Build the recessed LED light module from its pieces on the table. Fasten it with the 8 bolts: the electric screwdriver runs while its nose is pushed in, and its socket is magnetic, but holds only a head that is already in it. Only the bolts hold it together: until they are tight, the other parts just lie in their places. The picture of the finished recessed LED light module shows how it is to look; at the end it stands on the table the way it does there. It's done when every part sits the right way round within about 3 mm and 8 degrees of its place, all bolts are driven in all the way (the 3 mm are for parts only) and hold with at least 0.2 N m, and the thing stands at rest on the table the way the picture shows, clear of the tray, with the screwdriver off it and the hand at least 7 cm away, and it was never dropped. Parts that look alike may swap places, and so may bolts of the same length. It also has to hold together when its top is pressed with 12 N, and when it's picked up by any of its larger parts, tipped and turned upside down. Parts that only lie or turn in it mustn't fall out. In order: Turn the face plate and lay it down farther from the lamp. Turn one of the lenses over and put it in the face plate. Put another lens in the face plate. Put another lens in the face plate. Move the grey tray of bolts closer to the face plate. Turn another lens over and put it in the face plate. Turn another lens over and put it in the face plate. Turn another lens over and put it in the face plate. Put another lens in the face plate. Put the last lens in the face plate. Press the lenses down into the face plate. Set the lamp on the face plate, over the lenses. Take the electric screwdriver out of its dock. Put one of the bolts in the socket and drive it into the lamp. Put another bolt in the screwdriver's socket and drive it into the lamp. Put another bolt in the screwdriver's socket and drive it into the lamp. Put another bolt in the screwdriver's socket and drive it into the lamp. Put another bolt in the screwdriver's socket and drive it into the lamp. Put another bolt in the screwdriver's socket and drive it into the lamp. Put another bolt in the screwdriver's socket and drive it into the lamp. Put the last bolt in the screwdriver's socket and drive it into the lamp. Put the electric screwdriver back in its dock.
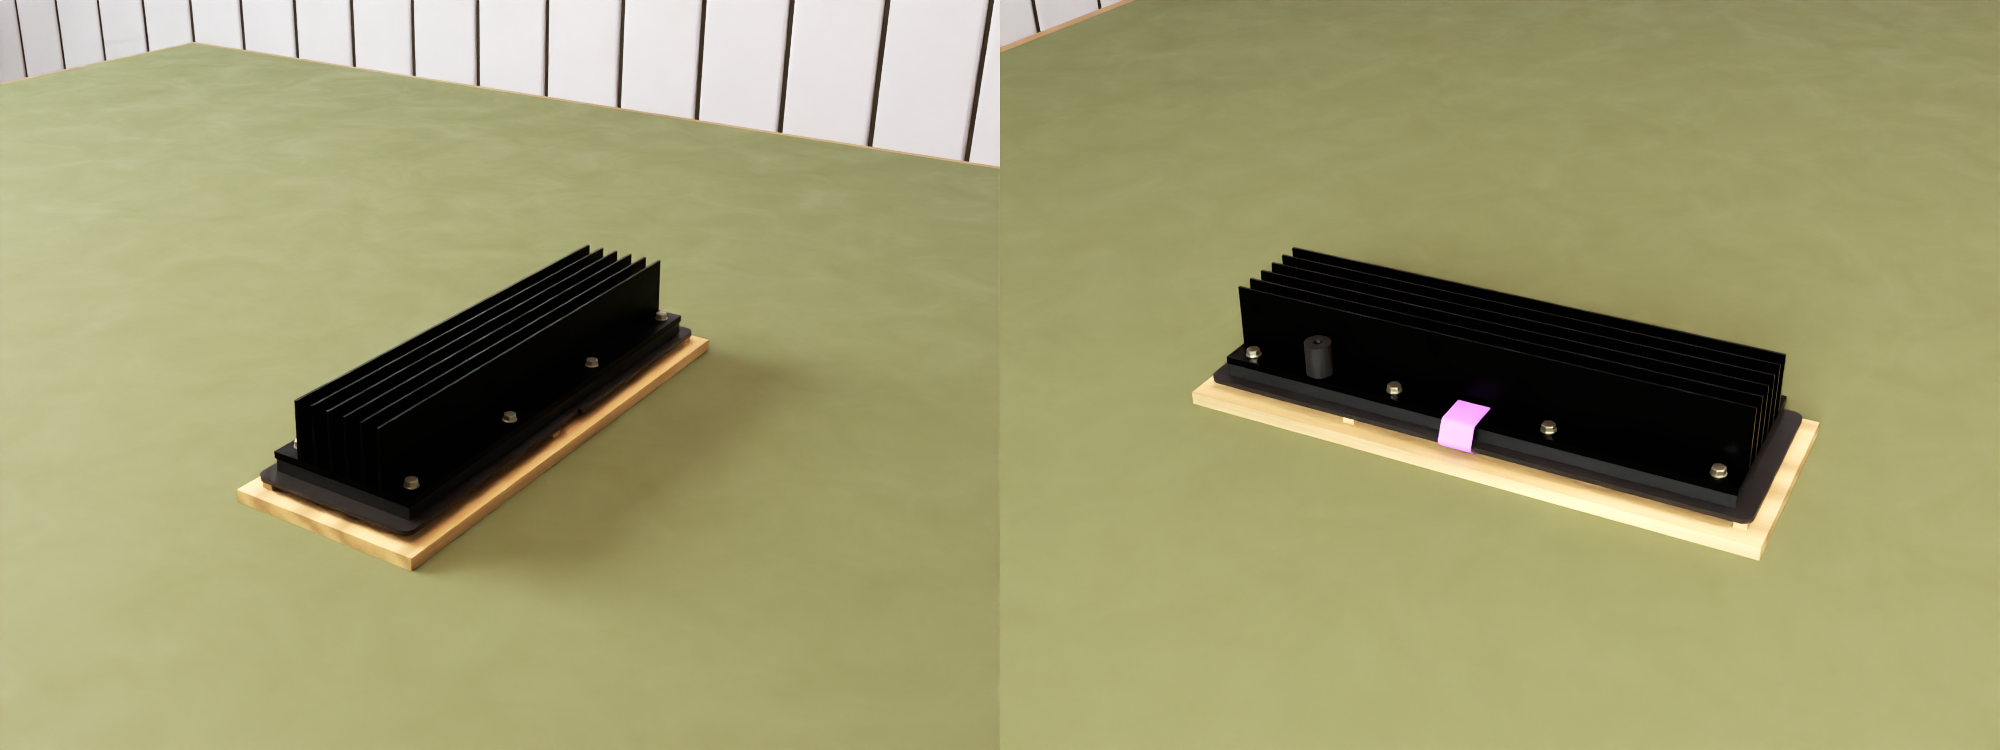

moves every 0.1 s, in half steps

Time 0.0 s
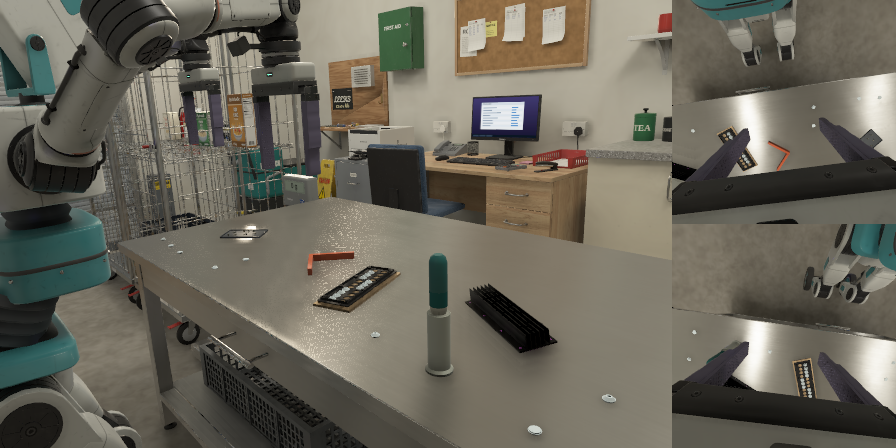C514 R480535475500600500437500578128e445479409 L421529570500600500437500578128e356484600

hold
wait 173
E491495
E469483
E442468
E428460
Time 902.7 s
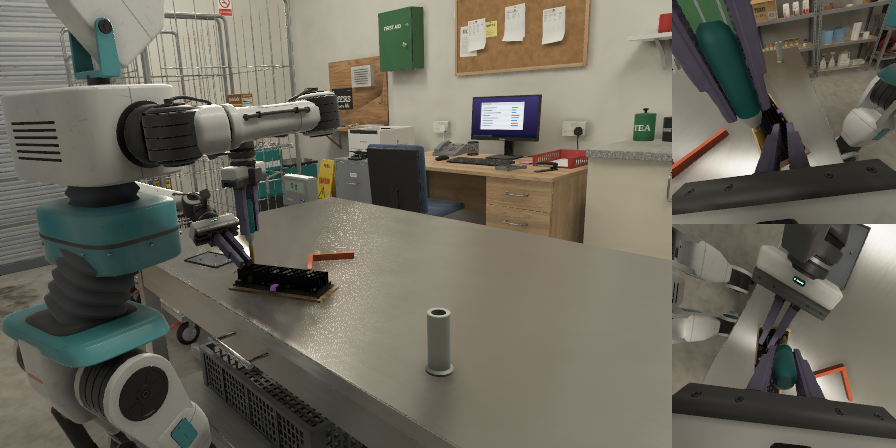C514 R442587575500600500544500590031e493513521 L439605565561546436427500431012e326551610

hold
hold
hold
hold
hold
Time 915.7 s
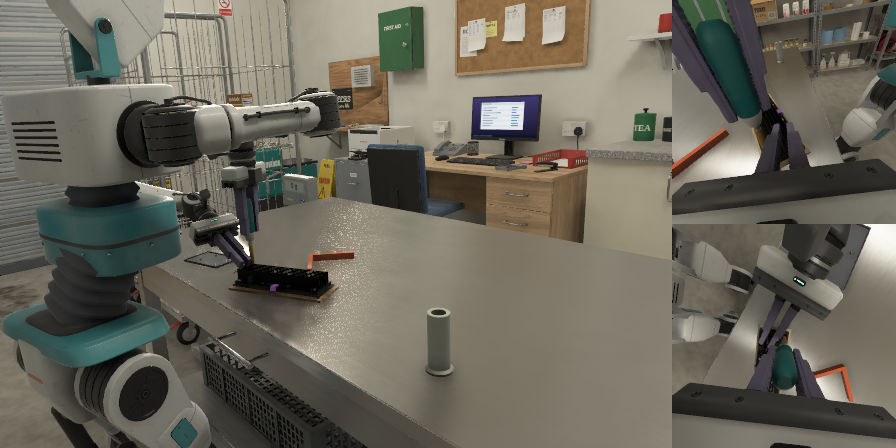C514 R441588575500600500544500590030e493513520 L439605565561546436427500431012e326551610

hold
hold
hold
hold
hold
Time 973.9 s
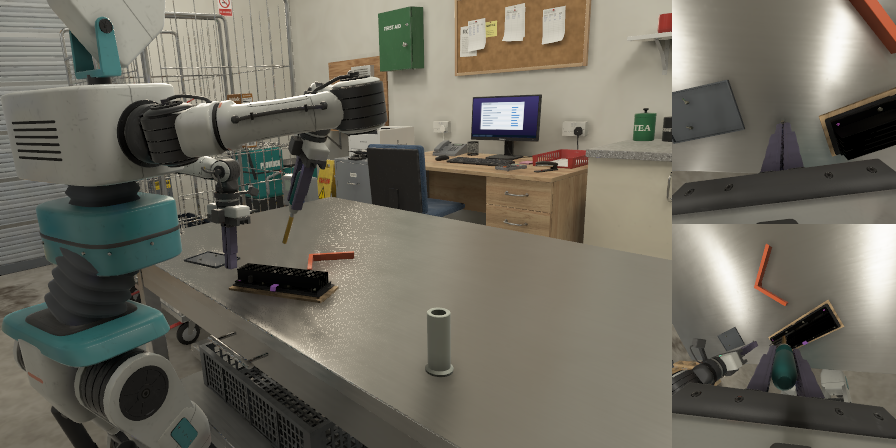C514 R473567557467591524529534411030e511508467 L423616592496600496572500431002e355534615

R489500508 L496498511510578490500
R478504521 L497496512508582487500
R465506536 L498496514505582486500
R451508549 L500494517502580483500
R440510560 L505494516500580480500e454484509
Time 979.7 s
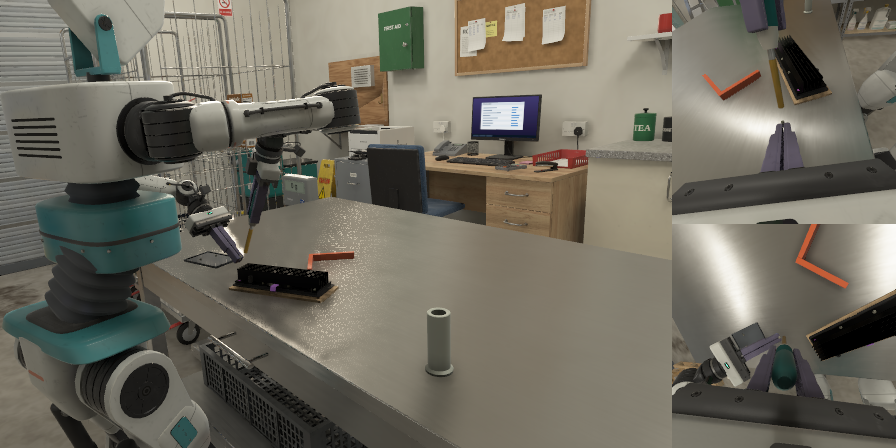C514 R442581588467591524529534411030e502511507 L428613599560567456440500420002e319543612

R482502513
R481508514
R484514512
R492512506
R497506502
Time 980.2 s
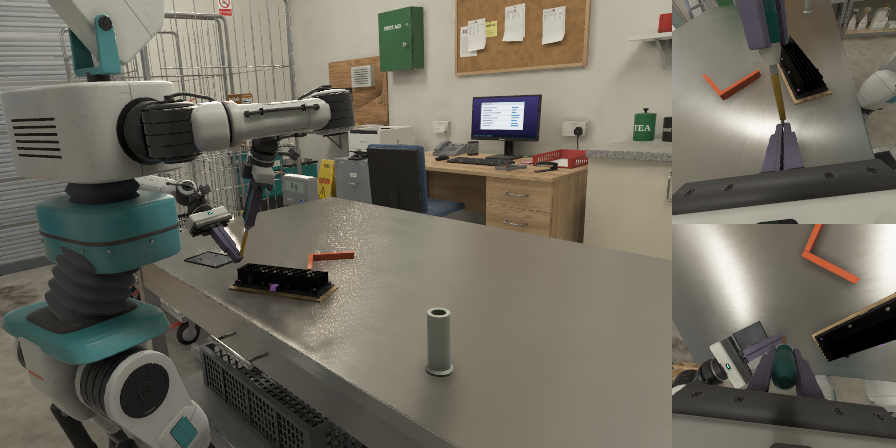C514 R438583590467591524529534411030e500512511 L428613599560567456440500420002e319542612

R498502501
R500500503
R498498501
hold
hold
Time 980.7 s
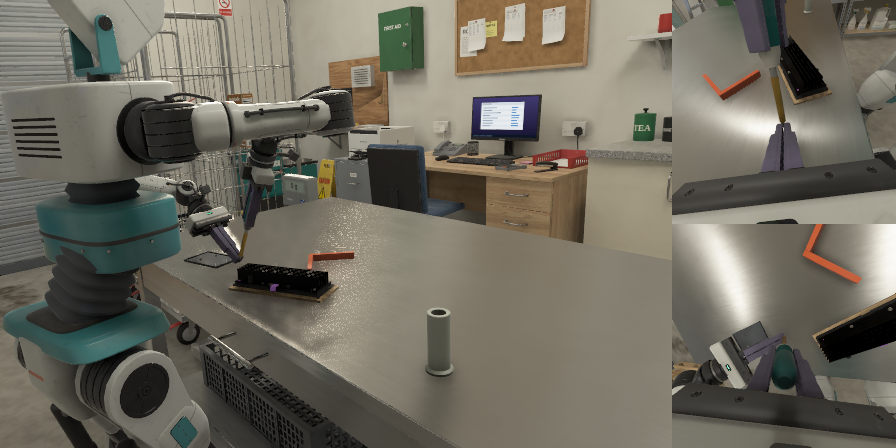C514 R438584591467591524529534411030e499512512 L427613599560567456440500420002e319543612

hold
R502498499
hold
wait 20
R501496502
R501494502
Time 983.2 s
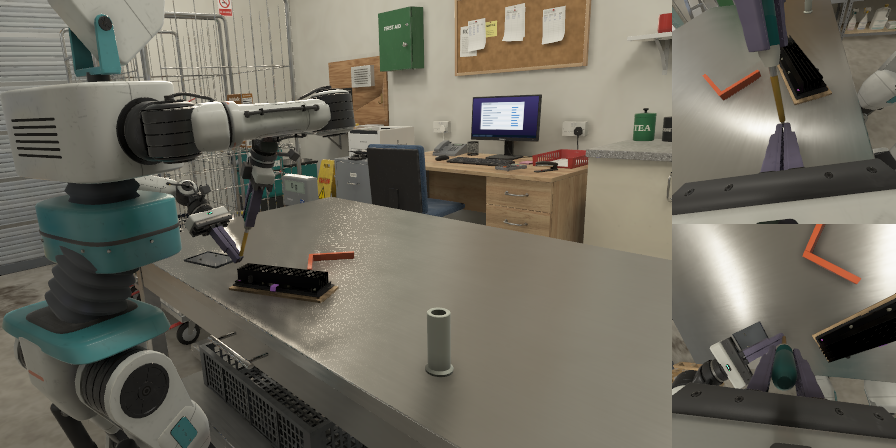C514 R438584591467591524529534411030e500512512 L428613599560567456440500420002e319543612

hold
R500500500
R501502502
R500502503
R497500502
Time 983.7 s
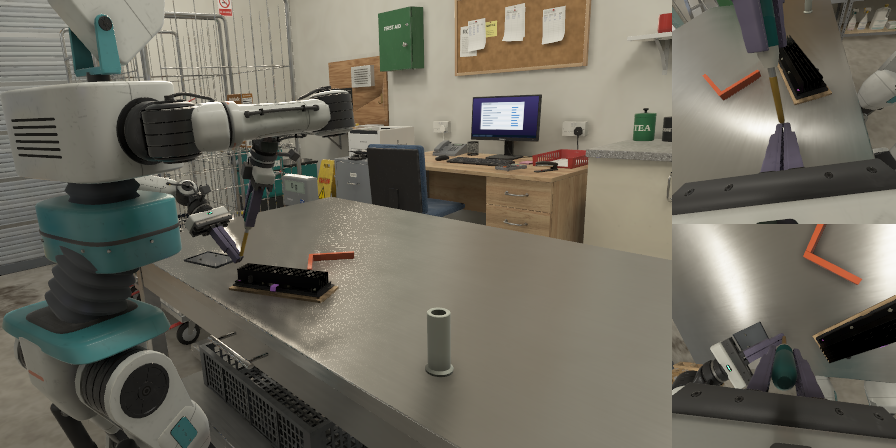C514 R438584591467591524529534411030e499512512 L428613599560567456440500420002e319543612

R496498501
R499498498 L500498500
R500498497
R502500496
hold
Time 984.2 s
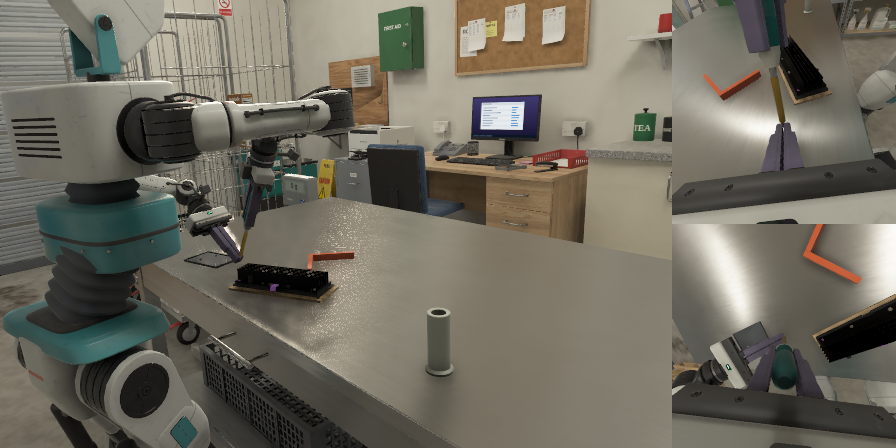C514 R438584591467591524529534411030e499512512 L427613599560567456440500420002e319542612

hold
R500498500
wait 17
R500500500502496499500
R500502500505488496500
R499504498506480495500
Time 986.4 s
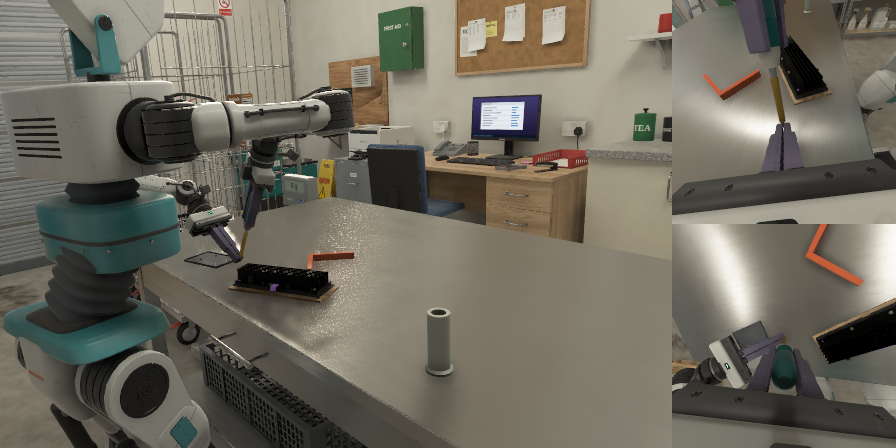C514 R438584591467591524532535412030e499513512 L427613599560567456440500420002e319542612

R500504500508478494500
R500502500508478494500
R500500500508476494500
R500500500508476494500
R500500500508478494500
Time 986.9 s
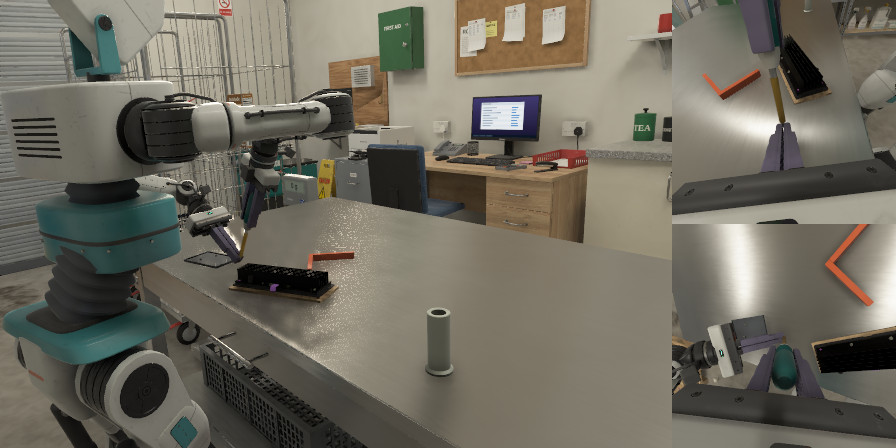C514 R438584591467591524552539424030e500514512 L427613599559567456440500420002e319542612

R498500501508478494500
R497500500510478493500
R499500498510476493500
R500500500508476494500
R501500502506478495500
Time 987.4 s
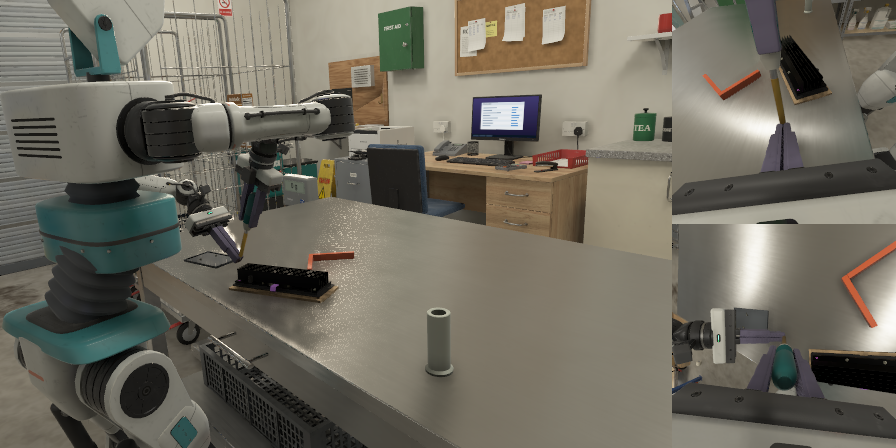C514 R438585591467591524571541443030e500514512 L427613599560567456440500420001e319542612

R500500500508478494500
R500500500508478494500
R500498500508478494500
R500500500508478494500
R500500500508478494500
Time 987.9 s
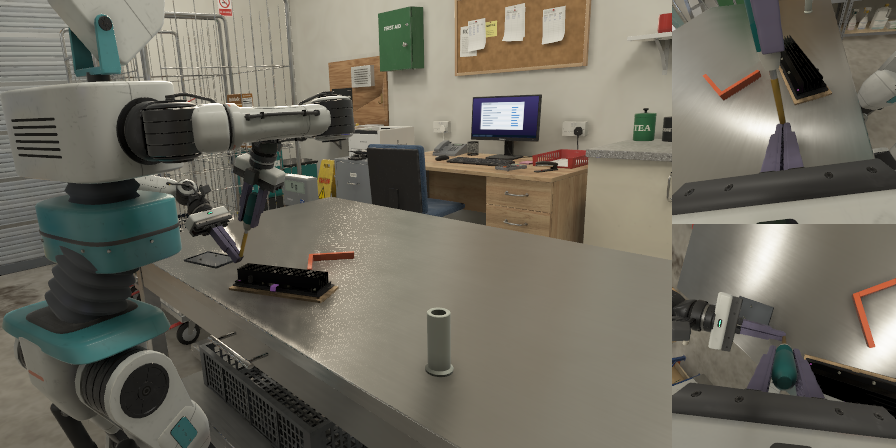C514 R438585591467591524584540463030e499515512 L428613599560567456440500420002e319542612

R500500500508476494500
R502500499508476494500
R502500499508478494500
R502500499508478494500
R500498500508478494500
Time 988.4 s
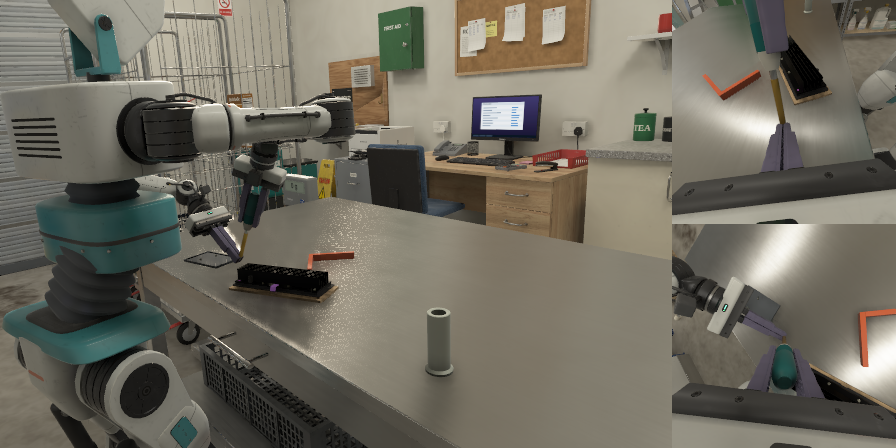C514 R438585591467591524592537486030e500516511 L428613599560567456440500420001e319542612

R500498500508478494500
R498498501508476494500
R498500501508476494500
R500500500508478494500
R500498500508478494500e502494499
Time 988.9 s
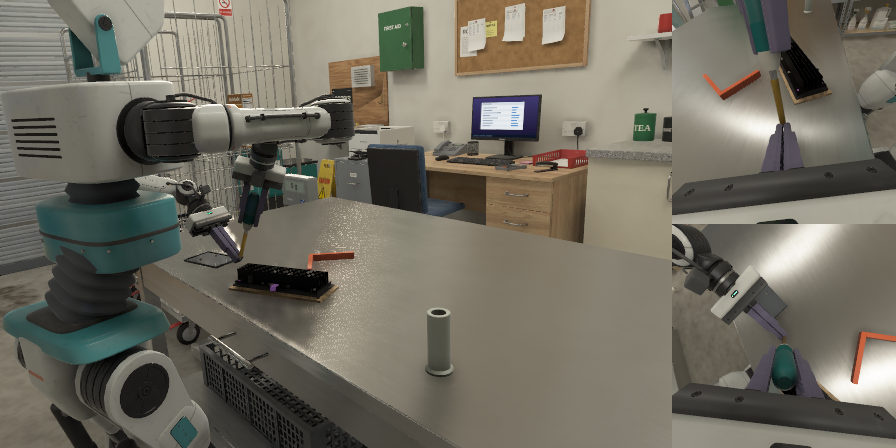C514 R438585591467591524595531509030e500516511 L427613599560567456440500420002e319542612

R500498500506486495500
R498498501498504501500
R500498500496514505500
R500500500498510504500
R500498500498504501500
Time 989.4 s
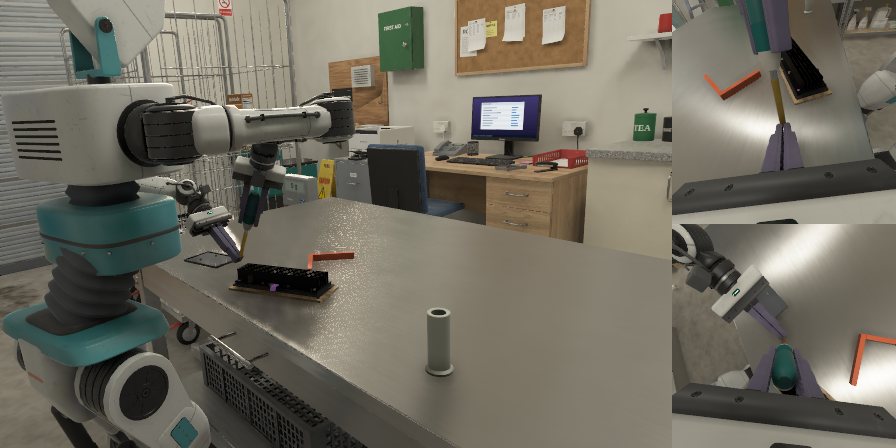C514 R438585591467591524594532509030e500516511 L427613599560567456440500420002e318543612

hold
hold
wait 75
L500502500500500500514
L500502500500500500510
hold
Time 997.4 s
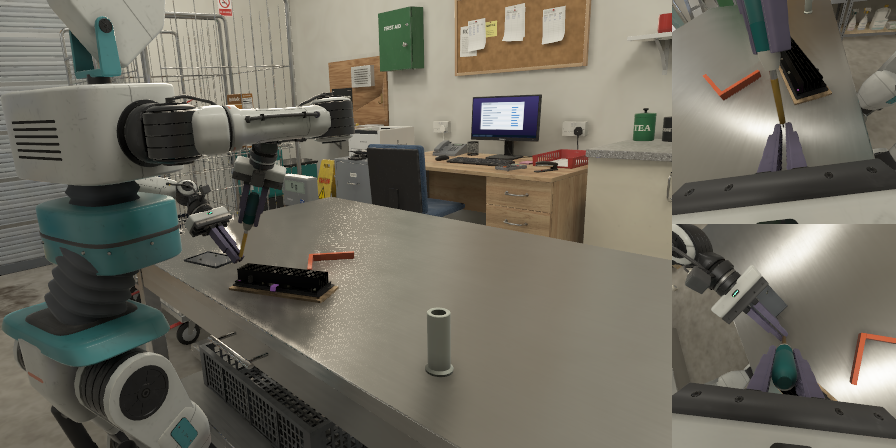C514 R438585591467591524595531508030e499515512 L427613599560567456440500420014e318543612

R500498500
L498500501
L492500506
R502498499500498500500 L486494508499502498500
R503496498499492498500 L491472494496504495500
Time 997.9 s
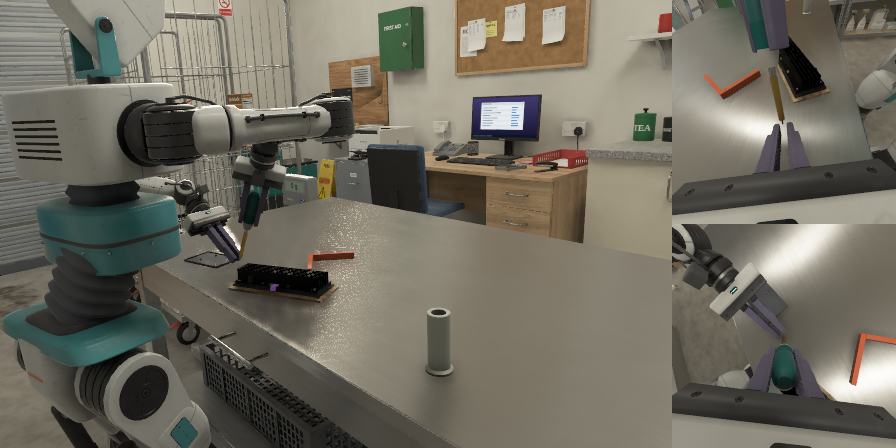C514 R438585591467591523594531510030e500515512 L426612600560566455439500420012e317543612

R505492496498484494500 L503454473494506492500
R510486493494470489500 L518454447490510490500
R513482488494458485500 L528464430489512488500
R514478482494448482500 L530476420489512488500
R508474481496442481500 L533486413489510488500e524516495
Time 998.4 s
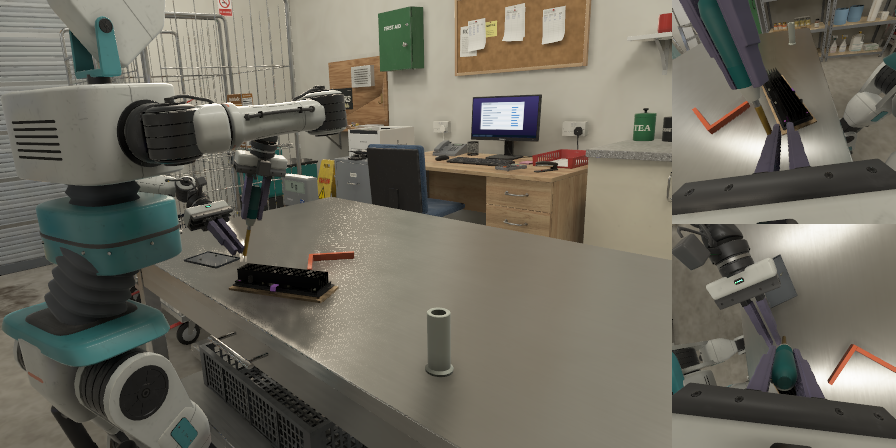C514 R441580588474596507588521543030e496512517 L432602583561555444432500426012e318544611

R510478473497440475500 L532494419490510490500
R508480467499440476500 L529498429493508490500
R505484464501442477500 L521500442492506493500
R505484466503450480500 L517498455495504496500
R505486469502460483500 L510498470498504497500
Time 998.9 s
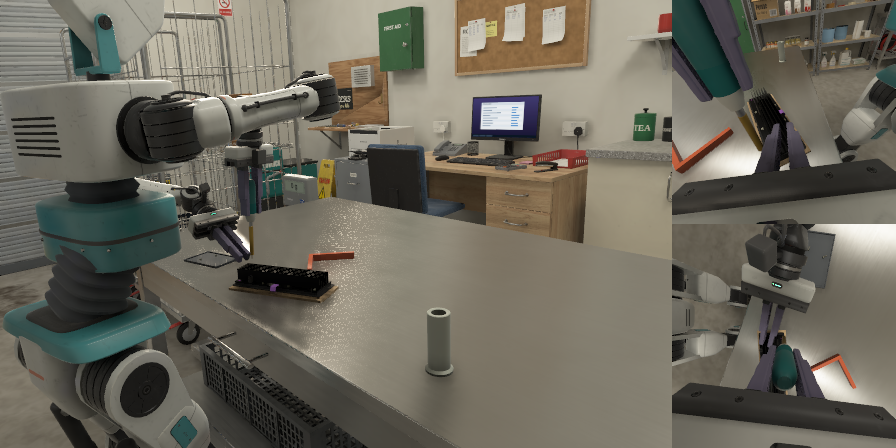C514 R443576580493600499559505580030e493504520 L438602567561548437428500431012e324549610

R503488473502470489500 L504498482
R501492482502480493500 L501498494499500498500
R502494489502488496500
hold
hold
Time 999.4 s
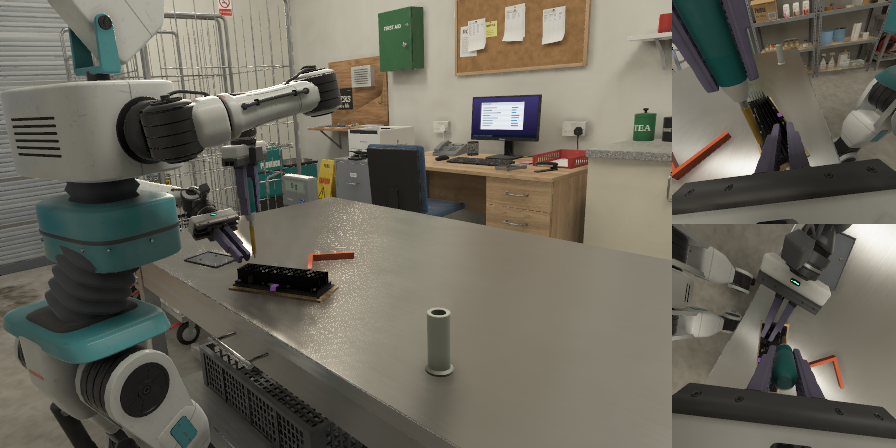C514 R443574575500600501544500590030e493502519 L438601565561547436427500431012e325550609

hold
hold
hold
hold
hold
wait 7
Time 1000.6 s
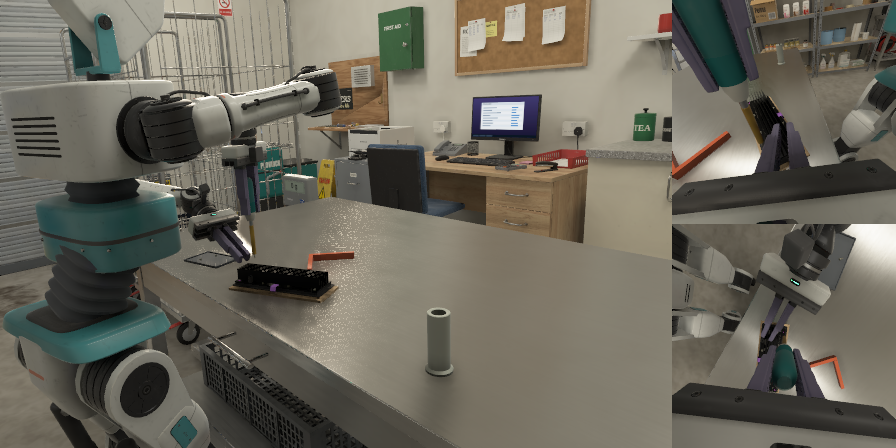C514 R443574575500600500544500590030e493502519 L438601565561547436427500431012e325550609

hold
hold
hold
hold
hold
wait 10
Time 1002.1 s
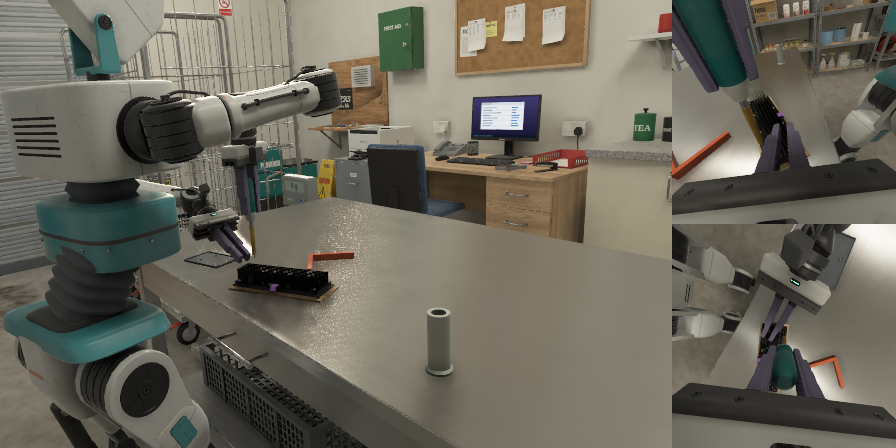C514 R443574575500600500544500590030e493502519 L438601565561547436427500431012e325550609

hold
hold
hold
hold
hold
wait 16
